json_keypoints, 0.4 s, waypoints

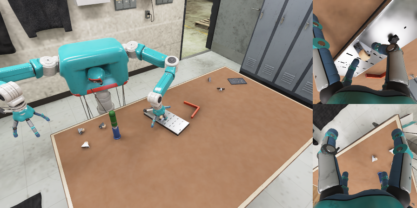R 421 -400 253, 0 0 -100, -33 94 0, 126, tips 0 -73 123, 72 0 123, 0 72 123, -72 0 123. L 460 301 47, -11 29 -95, -93 -37 -1, 42, tips 0 28 124, 96 0 108, 0 -28 124, -93 0 111. Base. Camera 1217 -114 895, -68 34 -65, 45 90 0
{"right": {"points": [421.8, -399.6, 373.4, 445.5, -469.0, 253.6, 397.4, -331.1, 253.3], "thumb": [0.0, -72.6, 123.2], "index": [72.4, 0.0, 123.3], "middle": [0.0, 72.4, 123.3], "ring": [-72.4, 0.0, 123.3]}, "left": {"points": [472.7, 266.5, 161.5, 430.8, 289.7, 47.2, 488.8, 312.5, 47.5], "thumb": [0.0, 27.8, 123.7], "index": [96.3, 0.0, 108.5], "middle": [0.0, -27.9, 123.5], "ring": [-93.0, 0.0, 111.4]}, "base": [0.0, 0.0, 0.000]}

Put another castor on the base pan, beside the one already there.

{"left": {"points": [472.3, 265.7, 191.4, 430.4, 288.9, 77.0, 488.5, 311.7, 77.4], "thumb": [0.0, 27.9, 123.7], "index": [95.8, 0.0, 108.7], "middle": [0.0, -28.0, 123.5], "ring": [-93.6, 0.0, 110.5]}}
